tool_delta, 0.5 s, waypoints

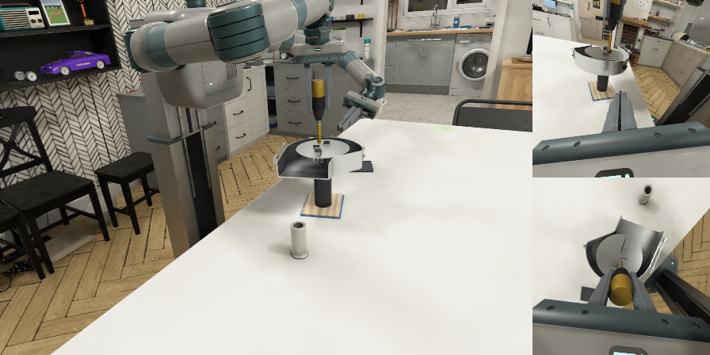R 129 247 1004, 0 100 0, -100 0 10, 36. L 237 386 1223, -64 35 -68, -77 -32 55, 2. Base. Camera 563, -3 42 91, 100 8 0

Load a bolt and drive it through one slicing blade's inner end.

R500500501500500500490 L526502497496523540498 B500500500
